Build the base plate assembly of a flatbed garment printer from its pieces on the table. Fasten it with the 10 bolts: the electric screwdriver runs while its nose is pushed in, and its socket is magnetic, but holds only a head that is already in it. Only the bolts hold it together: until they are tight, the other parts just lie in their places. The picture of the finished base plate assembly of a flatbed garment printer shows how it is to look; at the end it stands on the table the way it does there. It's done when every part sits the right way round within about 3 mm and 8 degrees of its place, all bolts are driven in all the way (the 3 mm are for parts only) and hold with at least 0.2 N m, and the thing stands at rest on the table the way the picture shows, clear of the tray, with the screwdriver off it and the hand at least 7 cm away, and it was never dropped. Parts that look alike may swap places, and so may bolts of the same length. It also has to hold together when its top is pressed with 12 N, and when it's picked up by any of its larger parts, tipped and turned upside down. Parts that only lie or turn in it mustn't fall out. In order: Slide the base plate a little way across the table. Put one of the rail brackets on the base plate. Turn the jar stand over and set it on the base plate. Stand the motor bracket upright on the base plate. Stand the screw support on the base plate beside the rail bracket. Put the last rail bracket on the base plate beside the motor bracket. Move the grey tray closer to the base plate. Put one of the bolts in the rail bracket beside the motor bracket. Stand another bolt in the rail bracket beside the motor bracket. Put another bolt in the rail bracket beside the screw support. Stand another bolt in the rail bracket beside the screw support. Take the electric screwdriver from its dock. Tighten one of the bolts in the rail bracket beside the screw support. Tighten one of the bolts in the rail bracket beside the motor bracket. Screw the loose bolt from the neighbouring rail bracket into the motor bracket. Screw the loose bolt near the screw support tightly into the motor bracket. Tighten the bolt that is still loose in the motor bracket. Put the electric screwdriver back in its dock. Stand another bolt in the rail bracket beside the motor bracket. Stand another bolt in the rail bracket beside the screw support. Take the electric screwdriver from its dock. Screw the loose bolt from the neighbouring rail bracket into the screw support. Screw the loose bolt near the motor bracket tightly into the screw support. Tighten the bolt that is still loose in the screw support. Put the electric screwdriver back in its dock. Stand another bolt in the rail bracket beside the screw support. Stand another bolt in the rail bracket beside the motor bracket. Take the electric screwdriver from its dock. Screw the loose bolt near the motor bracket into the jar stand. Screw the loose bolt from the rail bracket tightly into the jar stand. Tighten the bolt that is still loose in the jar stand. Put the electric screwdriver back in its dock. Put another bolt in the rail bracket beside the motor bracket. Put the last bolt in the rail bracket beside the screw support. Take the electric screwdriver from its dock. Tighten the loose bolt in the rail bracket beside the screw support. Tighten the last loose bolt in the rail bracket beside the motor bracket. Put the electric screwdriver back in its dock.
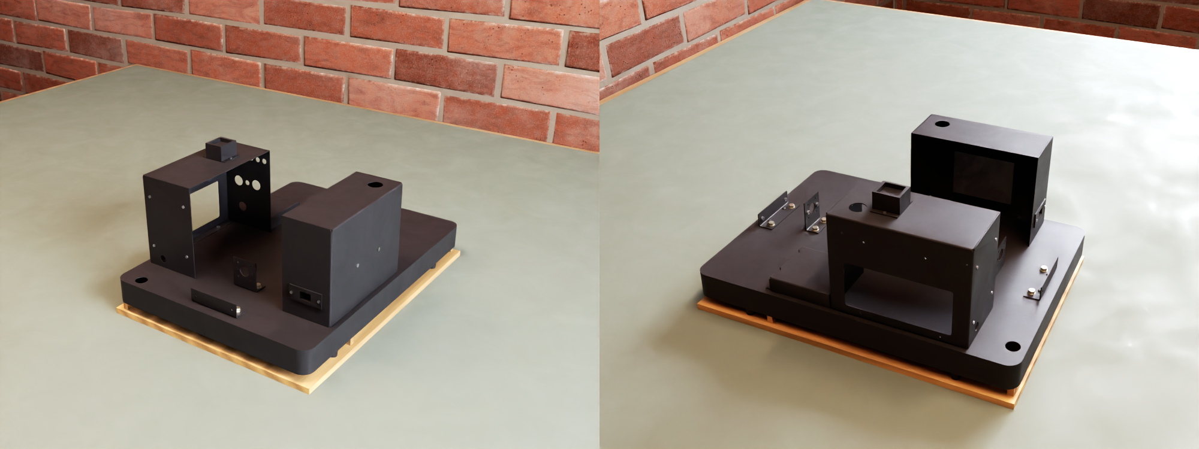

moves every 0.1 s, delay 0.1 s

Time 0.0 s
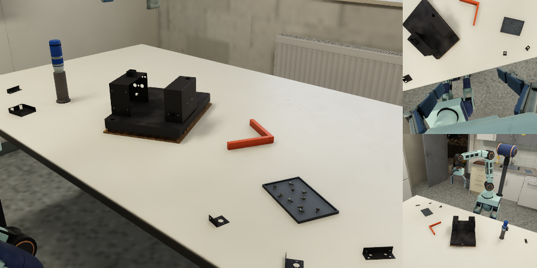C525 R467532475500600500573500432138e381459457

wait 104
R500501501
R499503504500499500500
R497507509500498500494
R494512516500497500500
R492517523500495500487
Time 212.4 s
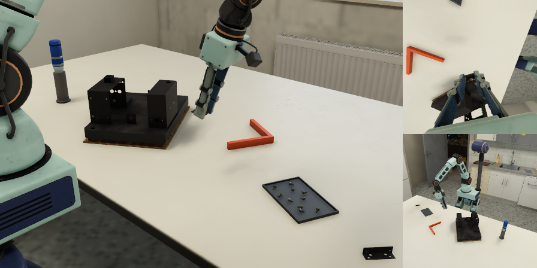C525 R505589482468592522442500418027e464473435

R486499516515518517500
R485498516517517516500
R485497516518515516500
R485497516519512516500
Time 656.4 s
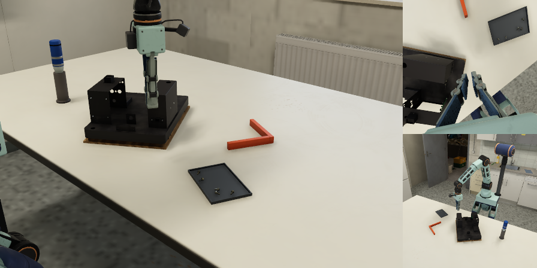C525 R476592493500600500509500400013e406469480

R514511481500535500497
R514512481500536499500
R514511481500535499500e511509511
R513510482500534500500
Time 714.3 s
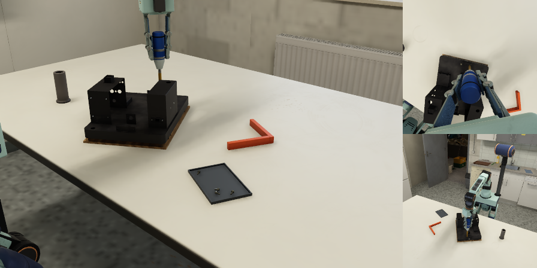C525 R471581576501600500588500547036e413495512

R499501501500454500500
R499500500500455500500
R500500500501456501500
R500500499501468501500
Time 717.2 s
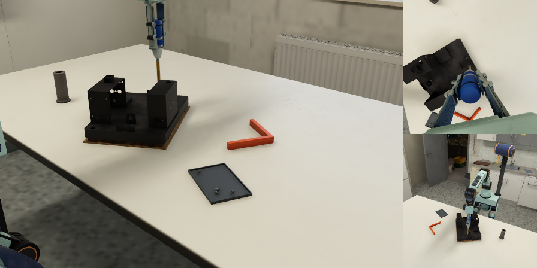C525 R470571576500600500558500582036e413491509

R499495497500537500500
R499496496500537500500
R498498496500537500500
R498498497500536500500
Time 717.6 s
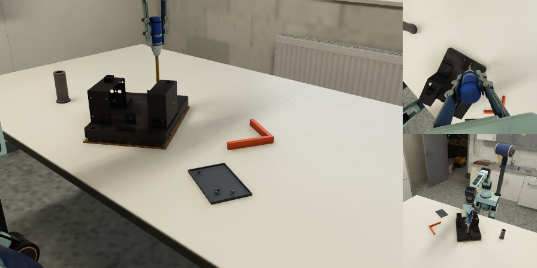C525 R469570574500600500590500544036e410489509

R499499496499536500500
R500500496500537500500
R500499495500537500500
R500498494500537500500e491498504
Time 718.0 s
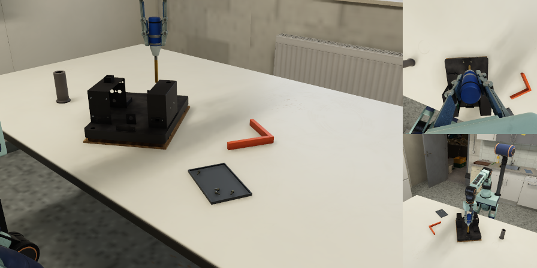C525 R469570573500600500599500489036e408488510

R499499494500537500500
R499500494500538500500
R500498493499537500500
R499498493500536500500
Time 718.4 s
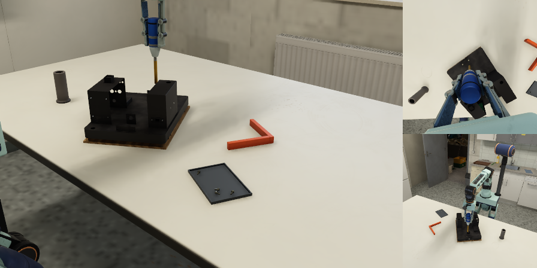C525 R469570570500600500578500437036e404487512

R498498493500537500500
R497498492500537500500
R497499492500537500500
R497499492500536500500
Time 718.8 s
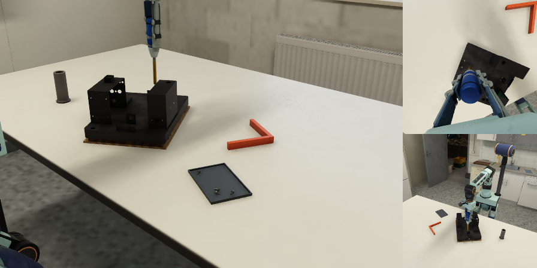C525 R468570566500600501526501403036e400485511

R497499493499531500500
R497499494499525500500
R497500496500518500500
R499499498500511500500
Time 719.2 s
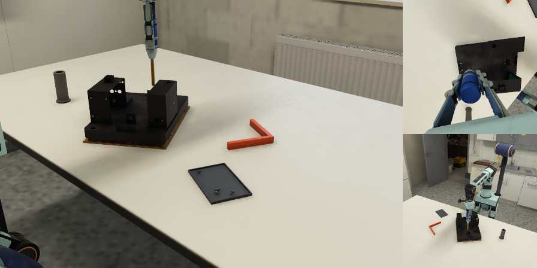C525 R467570564500600500489500401036e398484512

R499499499500505500500
hold
hold
hold
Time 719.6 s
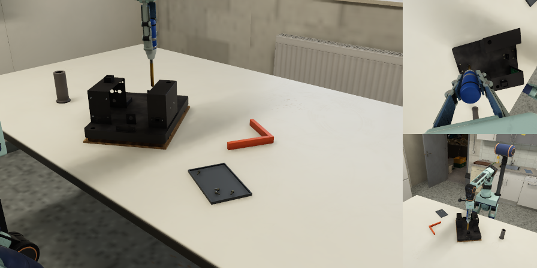C525 R466570564500600500482500402036e397484512

hold
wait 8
R502499503
R505500506
R508502511
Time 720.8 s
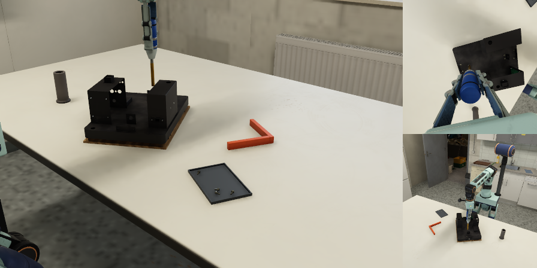C525 R467570565500600500482500402036e398486513

R511504516
R513504518
R512504517
R509502512
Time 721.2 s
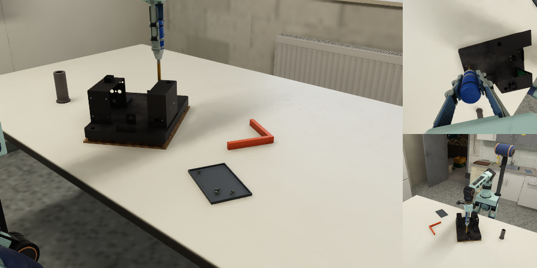C525 R472572572500600500482500402036e405494517

R506501508
hold
R501499501
hold
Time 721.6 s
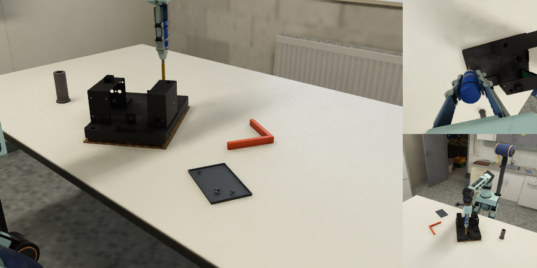C525 R474573574500600500482500402036e407496518

hold
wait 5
R498500500
R496502500
R494506501e492500504
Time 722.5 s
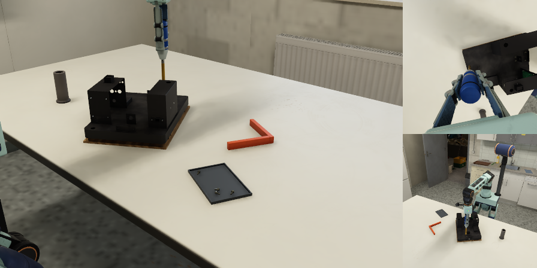C525 R473574574500600500483500402036e406496518

R494511501
R495513501
R497511499
R499507500
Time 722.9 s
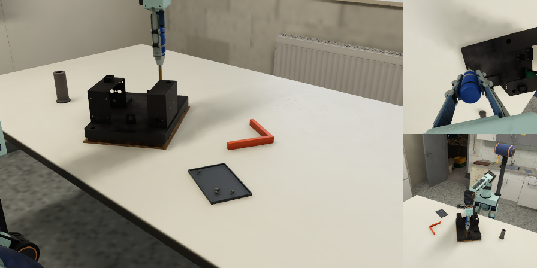C525 R471579575500600500482500402036e404496520

R500503500
R500501500
hold
R500499500
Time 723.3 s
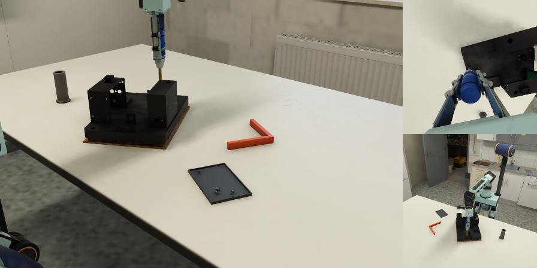C525 R471580575500600500483500402036e404497520

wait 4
R500501500
R500503500
R500503500e500504499
hold
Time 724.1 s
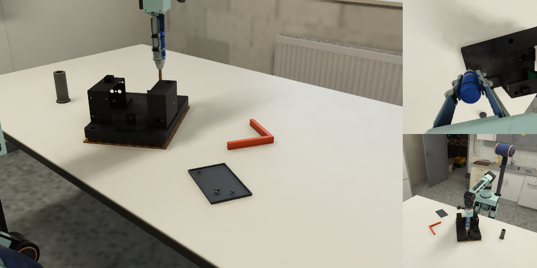C525 R471581575500600500483500402036e404498520

hold
hold
hold
hold
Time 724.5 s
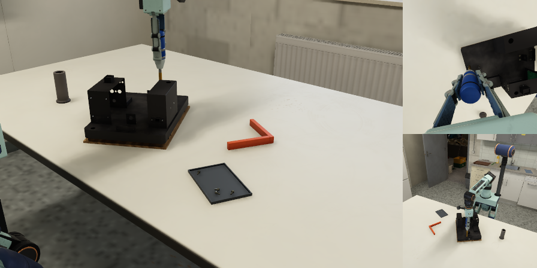C525 R471581575500600500483500402036e404498520

hold
hold
hold
R500503500
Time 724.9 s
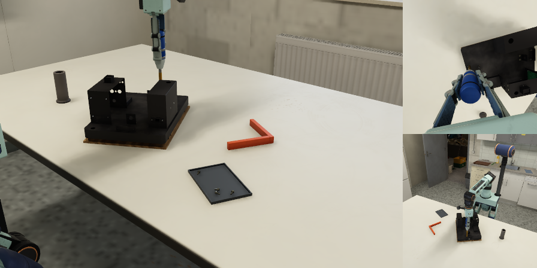C525 R471581575500600500483500402036e404498520

R500504500
R500505500
hold
hold
hold
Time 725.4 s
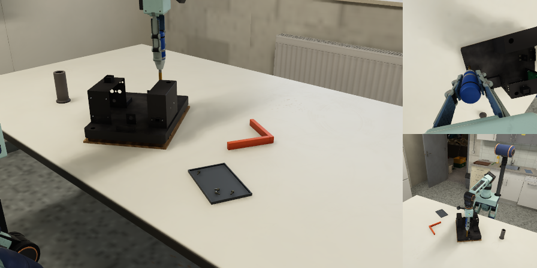C525 R471581575500600500482500402036e404498520

hold
hold
hold
hold
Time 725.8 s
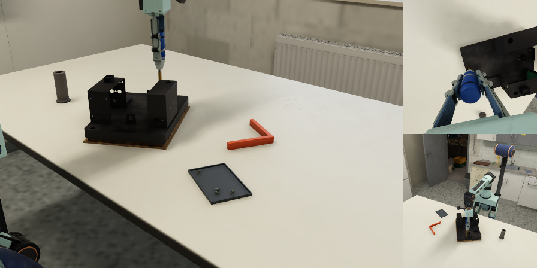C525 R471581575500600500483500402036e404498520

hold
hold
hold
hold
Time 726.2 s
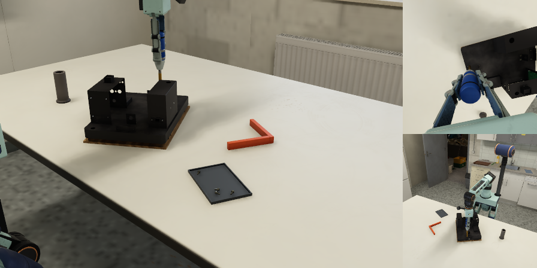C525 R471582575500600500483500402036e404498520

hold
hold
hold
hold
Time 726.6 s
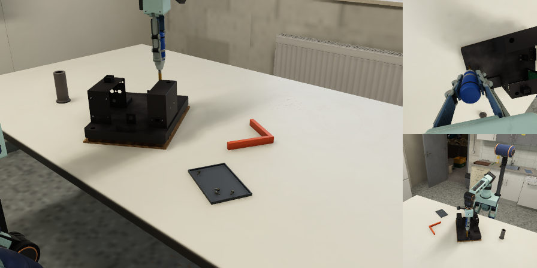C525 R471582575500600500483500402036e404498520

hold
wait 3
R500501499
R500500499500496499500
R501501500500479500500
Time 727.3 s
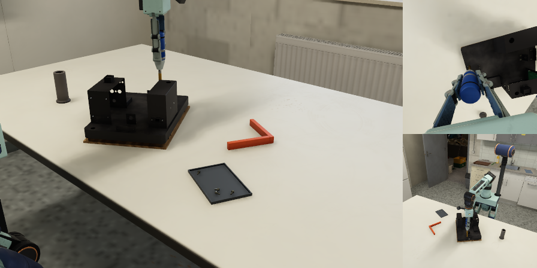C525 R471581575500600501485501401036e404497520

R501501500499463500500
R501501500500456500500
R501501500500454500500
R501501501500455500500
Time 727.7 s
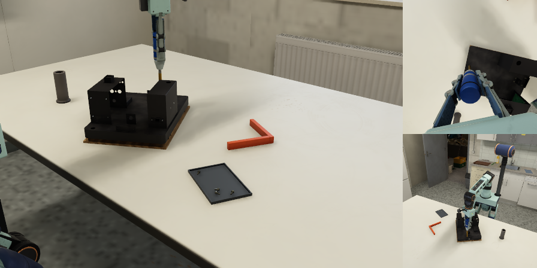C525 R471581575500600500546500411036e407497517

R501501501500455500500
R500501500500454499500
R500501500500454500500
R500501501500454500500e504500497
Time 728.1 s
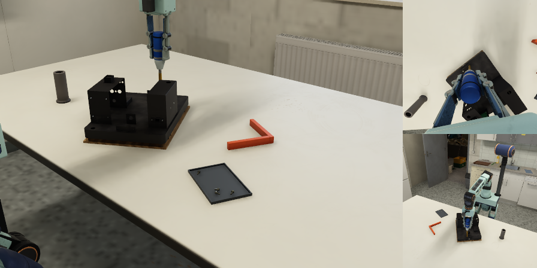C525 R471581576500600500592500462036e410496515

R500501500500455500500
R500501500500454499500
R500501500500454500500
R500501500500455500500
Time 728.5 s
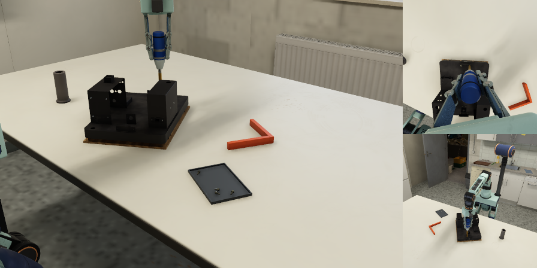C525 R471581576500600500592500538036e412495513

R499501500500455500500
R499501500500455499500
R499501500500455500500
R500501500500454500500
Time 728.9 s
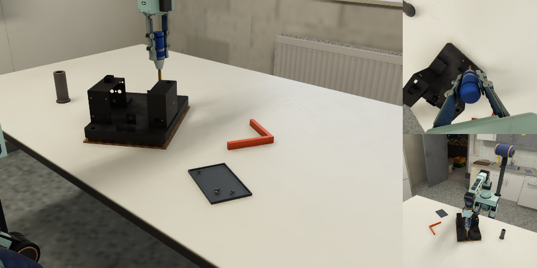C525 R471581576500600500554500584036e415494510

R500501500500458500500
R500501500500476500500
hold
hold
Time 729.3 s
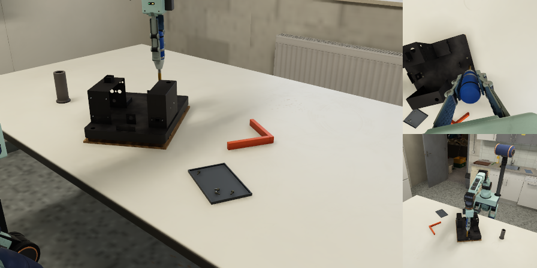C525 R471581576500600500518500598036e417494508

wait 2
R500499500
R500496500e497495502
R500493500
R500492500
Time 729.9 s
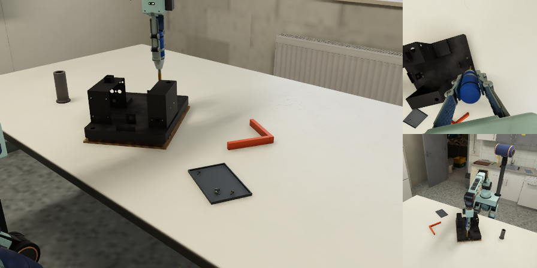C525 R471581576500600500518500598036e416493509

hold
hold
hold
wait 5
R500497500
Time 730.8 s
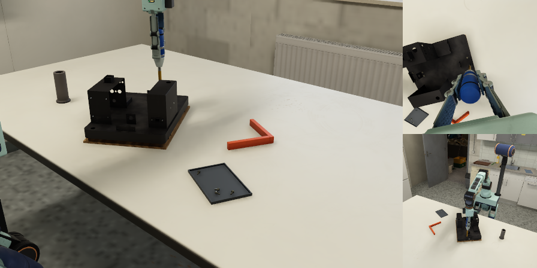C525 R471580576500600500518500598036e416493509

R500493500
R500489500500502500500
R500486500500507500500
R499484500500513500500
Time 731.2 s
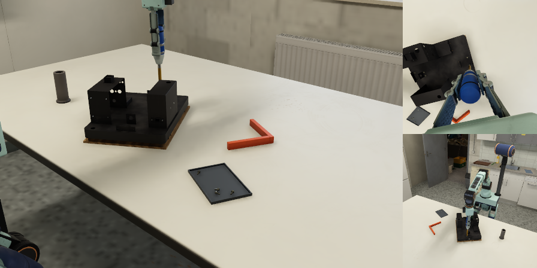C525 R471575576500600500526500597036e416492509

R498486499500521500500
R497489499500528500500
R497492498500533500500
R498494497500536500500
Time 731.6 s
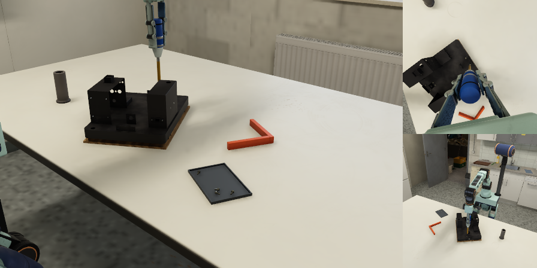C525 R470571575500600500560500580036e413490509

R499496497500537500500
R499497497499536500500
R499498497499536500500
R499498497500537500500
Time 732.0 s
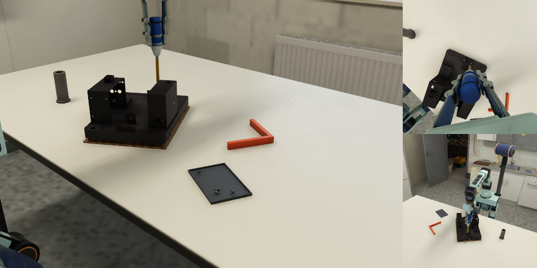C525 R469570574500600500593500536036e411490510

R499499496500537500500
R499499495500537500500
R499499495500537500500
R499498494500537500500e490497503
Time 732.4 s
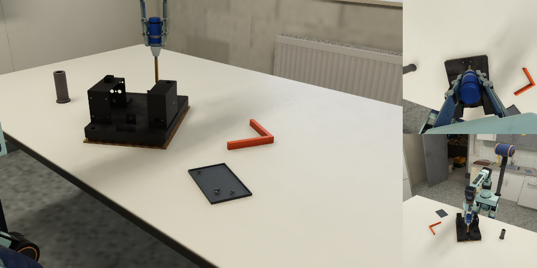C525 R469570572500600500598500481036e408488510

R498499494500537500500
R498499494500536500500
R499499494500537500500
R499499493500537500500
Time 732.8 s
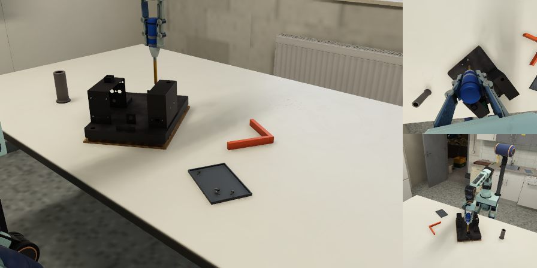C525 R468570569500600501568500426036e404487511

R498499493499538500500
R498499493499537500500
R497499493500537500500
R497499492500535500500
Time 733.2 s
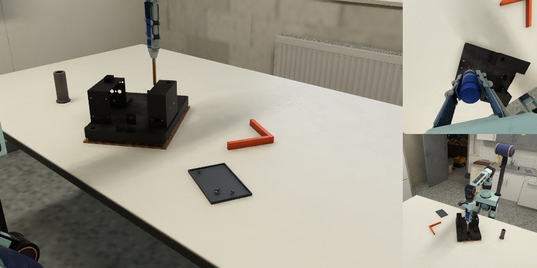C525 R467570566500600500517500401036e401485511

R497498493500530500500
R498499495500525500500
R498500497500517500500
R499500498500510500500
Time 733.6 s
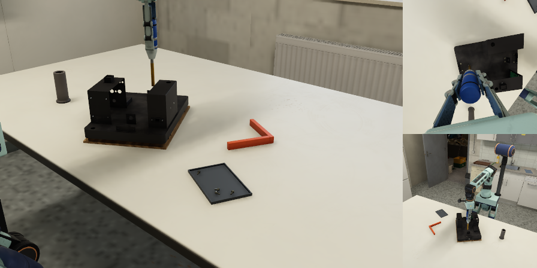C525 R467570564500600500486500401036e398484511

hold
R500499499500501500500
hold
hold
hold
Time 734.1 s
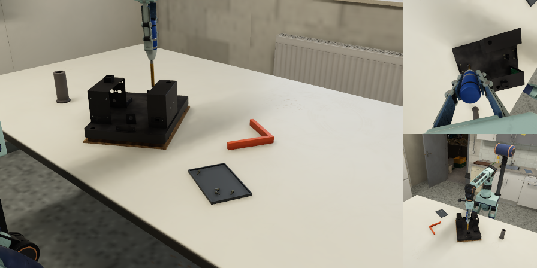C525 R467571564500600500482500402036e398484511

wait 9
R502499503
R504499506
R508501511
R511501515
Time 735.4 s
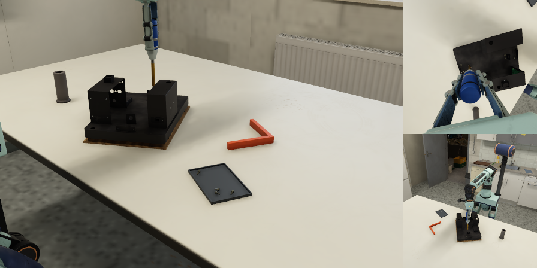C525 R468571566500600500482500402036e400487513

R513503517
R513503516
R510502513
R506501508
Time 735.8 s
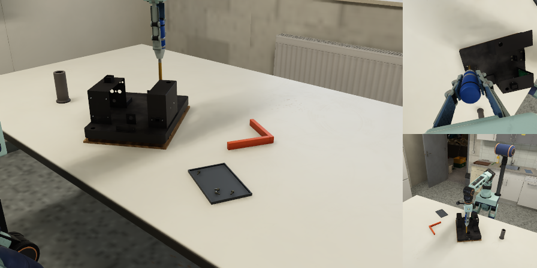C525 R474572573500600500482500402036e406495517

R503500504
hold
hold
hold
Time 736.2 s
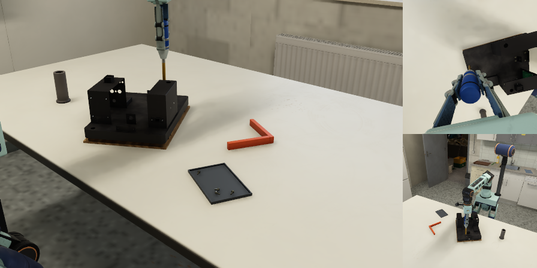C525 R474573574500600500482500402036e407496518

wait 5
R498500500
R496501500
R494504501
R493509501e492500504
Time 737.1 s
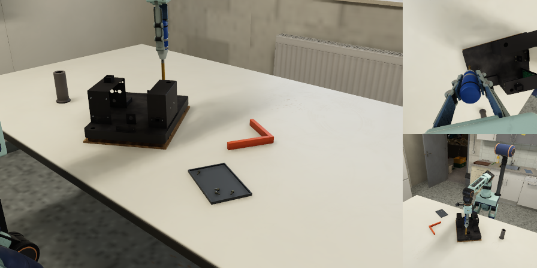C525 R473573575500600501482501402036e406496518

R494512500
R496512500
R499508500
R499505500
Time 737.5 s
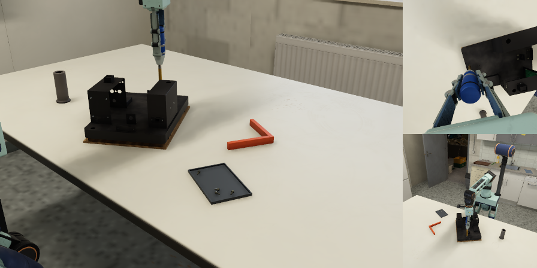C525 R471579575500600500482500402036e404496519

R500502500
hold
hold
hold
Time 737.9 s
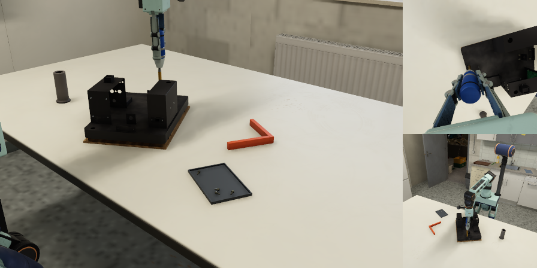C525 R471580575500600500482500402036e404496519

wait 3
R499499500
R499502500
R500503500
R500502500e500505500
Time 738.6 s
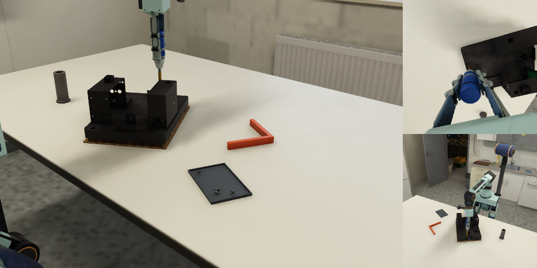C525 R471581575500600500482500402036e404497520

hold
hold
hold
hold
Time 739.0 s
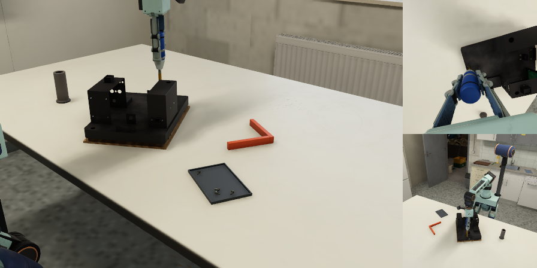C525 R471581575500600500482500402036e404498520

hold
hold
hold
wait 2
R500500499
